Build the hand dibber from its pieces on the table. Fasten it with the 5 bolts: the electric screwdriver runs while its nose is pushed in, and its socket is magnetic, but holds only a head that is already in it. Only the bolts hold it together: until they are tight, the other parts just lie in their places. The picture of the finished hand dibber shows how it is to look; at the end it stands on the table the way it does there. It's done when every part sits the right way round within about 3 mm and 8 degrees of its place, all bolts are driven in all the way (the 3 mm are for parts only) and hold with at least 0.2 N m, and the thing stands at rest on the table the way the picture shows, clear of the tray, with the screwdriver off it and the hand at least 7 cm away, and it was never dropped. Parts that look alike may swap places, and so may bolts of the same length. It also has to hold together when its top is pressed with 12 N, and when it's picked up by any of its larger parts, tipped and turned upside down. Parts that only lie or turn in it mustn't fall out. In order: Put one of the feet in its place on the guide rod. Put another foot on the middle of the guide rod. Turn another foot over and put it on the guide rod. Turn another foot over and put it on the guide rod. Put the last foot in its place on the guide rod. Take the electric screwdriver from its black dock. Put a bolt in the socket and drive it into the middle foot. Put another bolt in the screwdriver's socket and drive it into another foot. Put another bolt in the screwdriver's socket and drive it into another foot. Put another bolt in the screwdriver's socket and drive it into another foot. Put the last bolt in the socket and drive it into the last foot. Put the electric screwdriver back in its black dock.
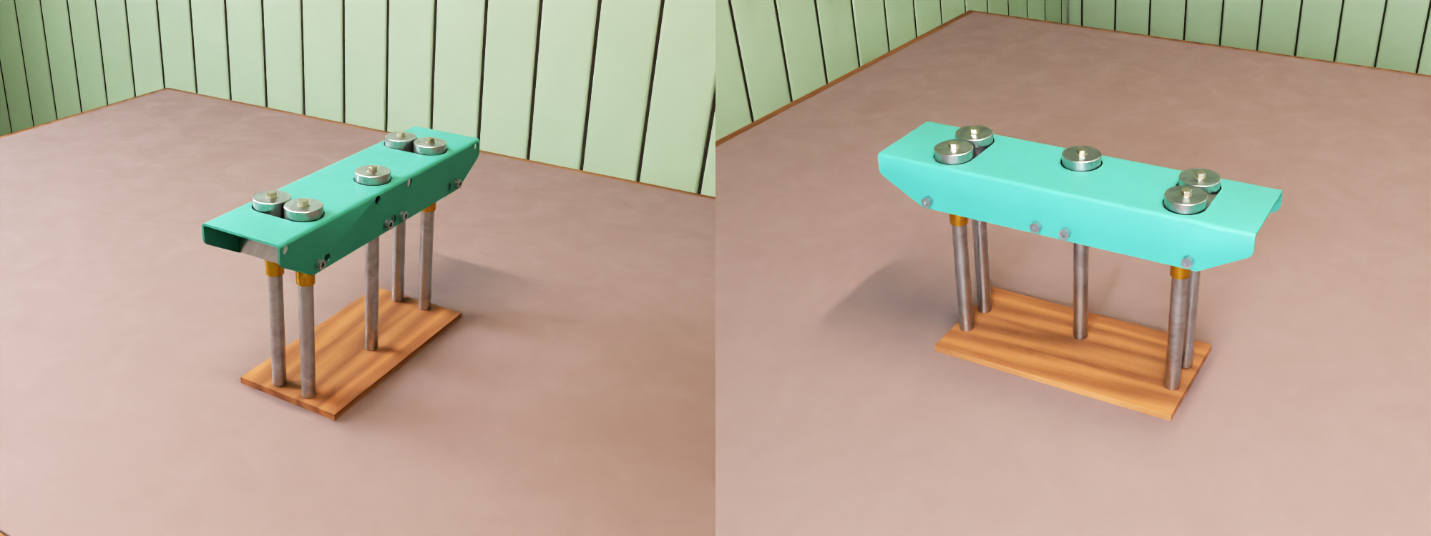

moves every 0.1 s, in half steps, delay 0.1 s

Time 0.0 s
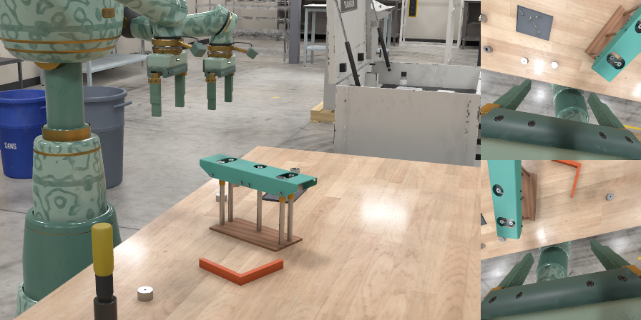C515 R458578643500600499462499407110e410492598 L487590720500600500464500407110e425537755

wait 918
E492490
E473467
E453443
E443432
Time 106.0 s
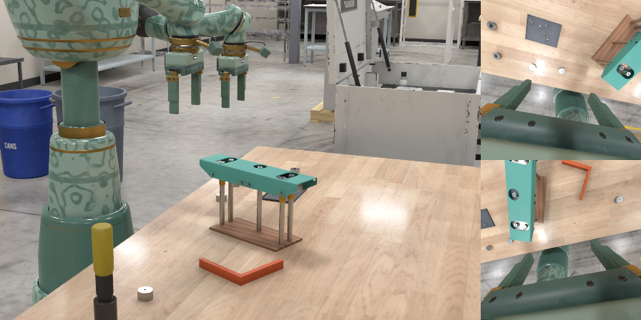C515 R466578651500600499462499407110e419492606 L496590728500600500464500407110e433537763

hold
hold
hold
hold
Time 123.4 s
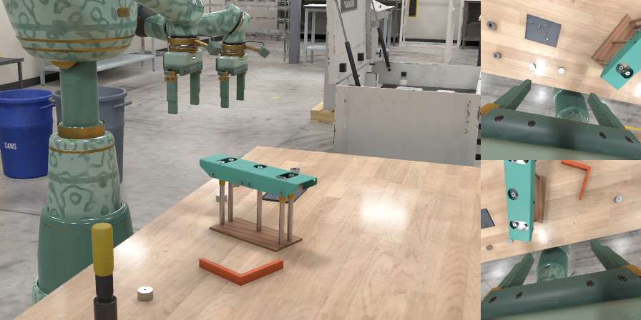C515 R466578651500600499462499407110e419492606 L495590727500600500464500407110e433537762

L515480440488510492500e531496507
L515476423486514491500e540492508
L511474414484516491500e548488507
L505474408482518492500e555484508
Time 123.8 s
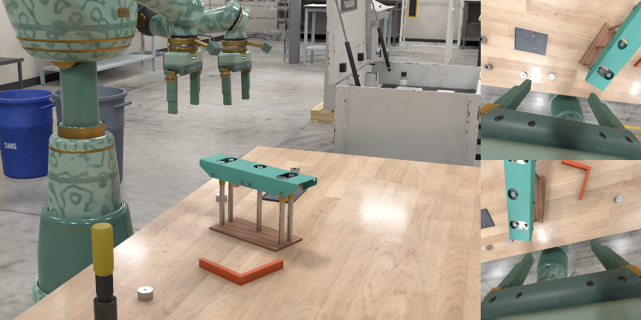C515 R466578651500600499462499407110e419492606 L498586715505600492457495410110e439536763

L494478408483518494500e560480511
L483486419486518497500e565476513
L477498436490516502500e568472514
L472512457493514505500e569468518
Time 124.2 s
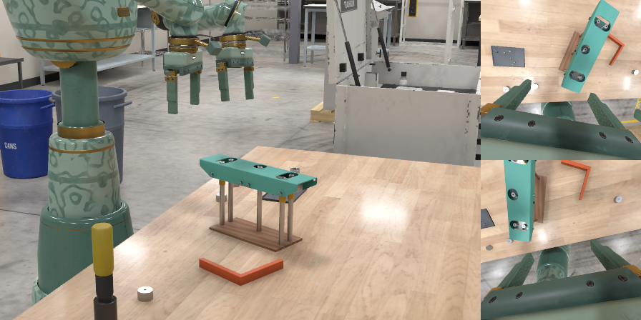C515 R466578651500600499462499407110e419492606 L498582696508598481445488417110e452531765

L474524482498510507500e566464521
L482536509504506509500e567460523
L492544533508500510500e563456525
L502546555512492508500e558454527
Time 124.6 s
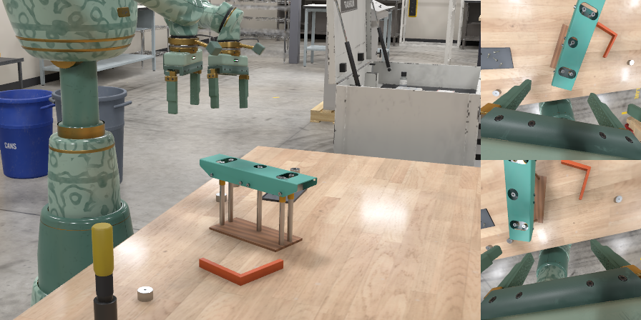C515 R466578651500600499462499407110e419492606 L492587691503598480439486422110e466524768

L514546574514486508500e554454528
L525544585516482507500e547456527
L533536588515480505500e540458525
L536528585514480503500e533462524
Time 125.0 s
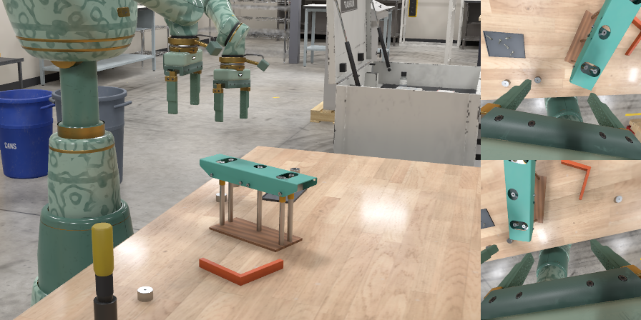C515 R466578651500600499462499407110e419492606 L495597705499600490448491415110e478514774

L534522577512482502500e527468519
L530514566509484501500e522472517
L524508551506486500500
L515504533504492500500e509488507
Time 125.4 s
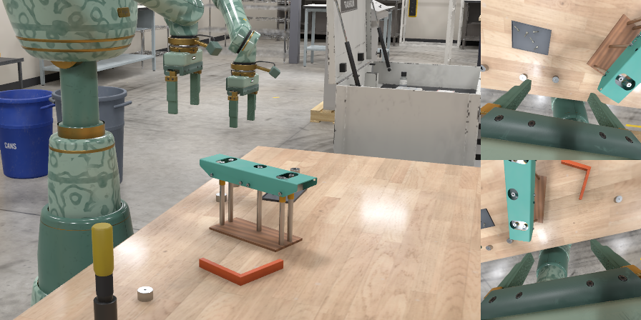C515 R466578651500600499462499407110e419492606 L503602722499600498460498408110e484507779

L505502517
hold
hold
L499500498
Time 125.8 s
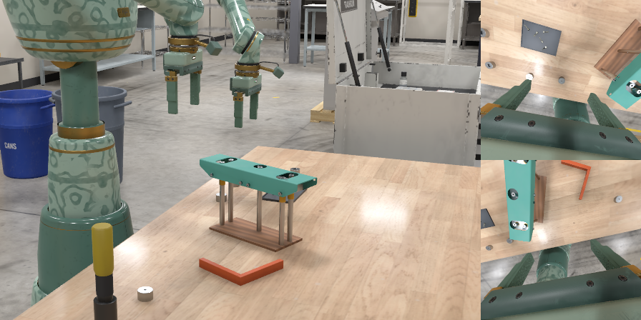C515 R466578651500600499462499407110e419492606 L505603726499600500463500407110e485505780

hold
hold
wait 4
L500498500500498500500
hold
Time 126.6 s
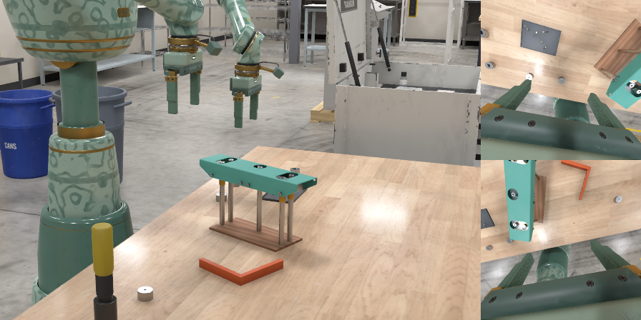C515 R466578651500600499462499407110e419492606 L505603726498600500463500407110e485505780

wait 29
R499500503500502500500
R496502506503506501500
R494502511508510503500e497500499
R493504516513516506500
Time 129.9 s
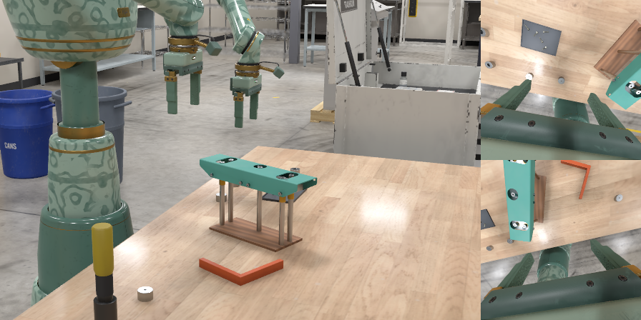C515 R466578651500600500461500408110e418493606 L505603726498600500464500407110e485505780

R491504521516522507500e497500499
R489506526518530508500e499498498
R491504532521536509500e497500499
R492502535526542511500e495504498
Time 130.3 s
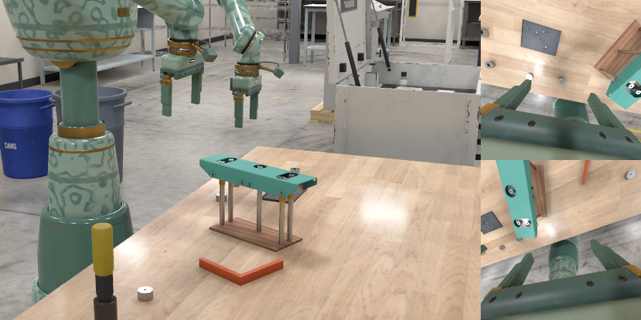C515 R464579656496599511446507416110e418493606 L505603726498600500464500407110e485505780

R494498539529548514500e495504498
R500496543531556518500e495504498
R506492543531562520500e496504500
R514488542535568523500e493506498
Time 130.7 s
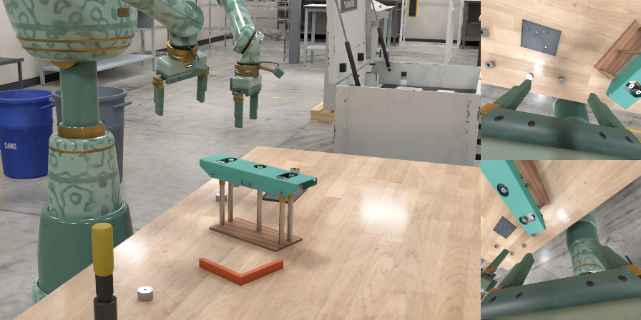C515 R464579664493594533419514444110e417493606 L505603726498600500464500407110e485505780

R525484537536576527500e492506497
R536482531537582528500e492506497 L498500501
R547480522540588531500e490506497
R558482510542592535500e490506497
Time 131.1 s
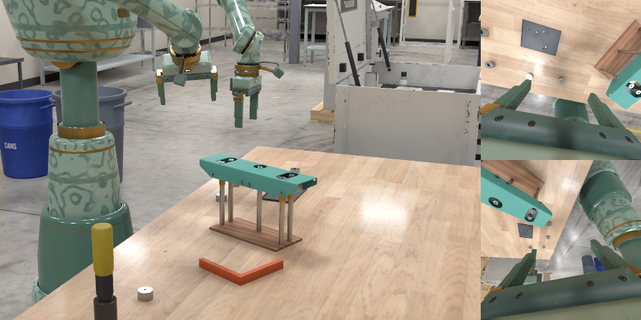C515 R470576672503581558400503500110e416494605 L505603726498600500464500407110e485505780

R566484493541598540500e490508497
R570486477541600540500e488508498
R578490457544604541500e488506498
R574500437545606543500
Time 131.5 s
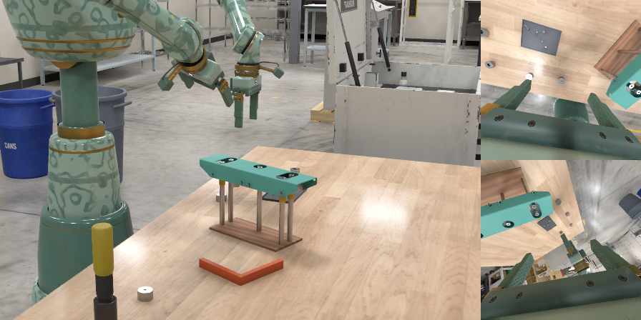C515 R484572671529565570428467561110e414496605 L505603726498600500464500407110e485505780

R568510417545608544500e488508496
R560518401545608543500
R547528385545612544500
R529538377545612543500
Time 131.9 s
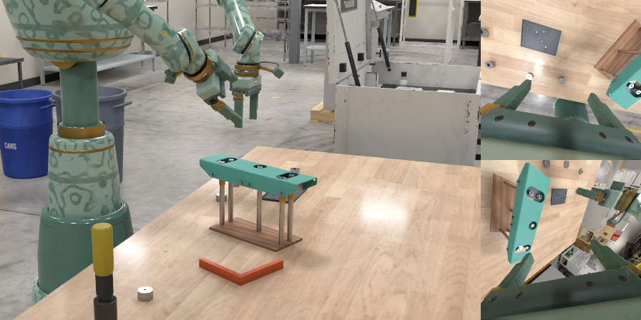C515 R499575653560559554504430572110e413497605 L504603726498600500464500407110e485505780

R510544373543612539500
R491550373542610537500
R471554376540606536500e490506497
R454556383537606535500
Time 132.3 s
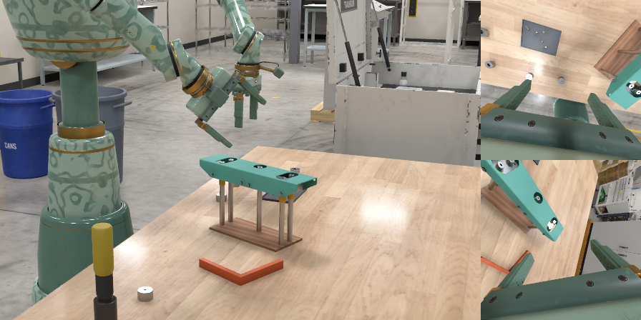C515 R501585626571567519566426514110e411498604 L505603726498600500464500407110e485505780

R437554396534602532500
R427550408531598531500e494504500
R420548422528594528500
R420542439523586525500e498502501
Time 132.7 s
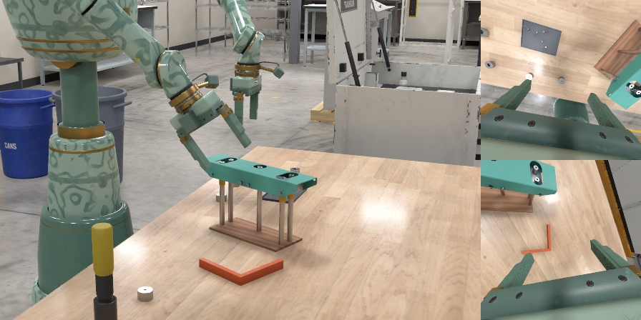C515 R488597603555583489564450442110e408499604 L505603726498600500464500407110e485505780

R414540450521582526500
R421530462520574522500
R423524474517568521500e497500499
R431518482514560520500
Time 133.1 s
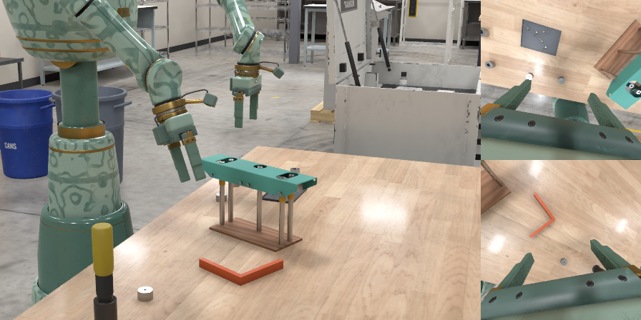C515 R471605593529593478523471407110e407501604 L505603726498600500464500407110e485505780

R441514491511552517500
R447512495508544516500
R456508498507536512500e502498499
R466506501506528510500
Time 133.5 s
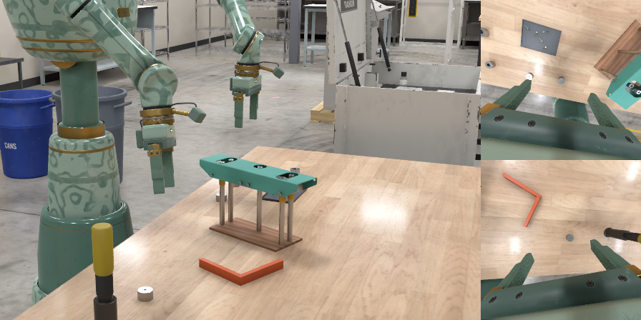C515 R457608591507598480486481403110e406501604 L505603726498600500464500407110e485505780

R475502501505522507500
R484502502502514506500
R494500500
hold
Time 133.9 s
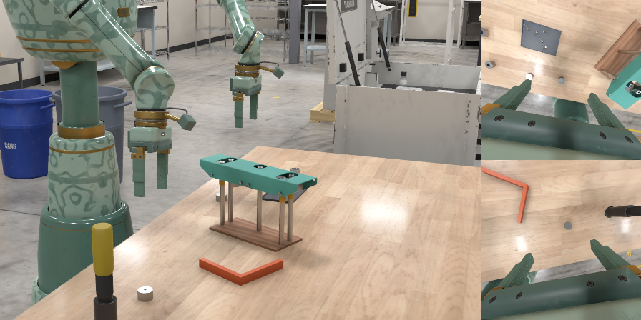C515 R452609591499598482471483406110e406501603 L505603726498600500464500407110e485505780

hold
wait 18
L500498500
Re496502489 Le507504506
hold
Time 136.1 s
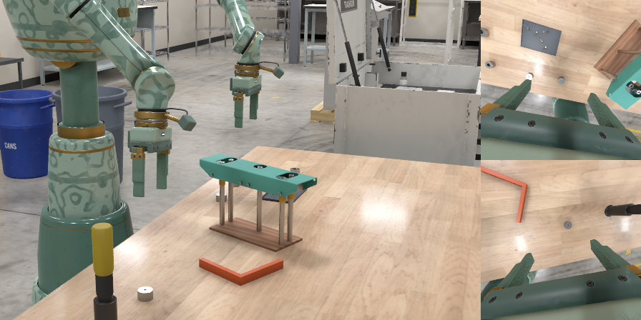C515 R452609591498598482471483406110e406501604 L505603726498600500464500407110e485505780

Re493504488 Le506508509
R500496500
Re492506486 Le508512510
hold
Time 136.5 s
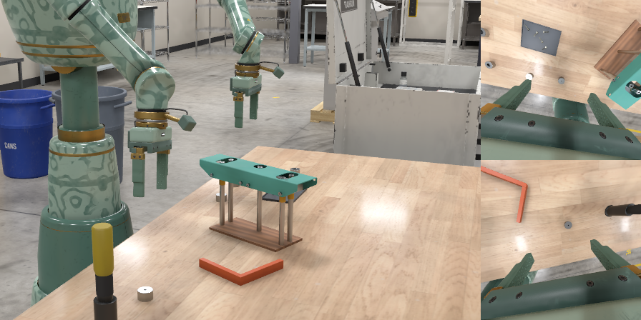C515 R452609591498598482471483406110e405502601 L505603726498600500464500407110e486507782

Re490510485 Le509514512
Re489510483 L500496500e510514513
Re489512483 Le510516513
Re490510485 Le511514511
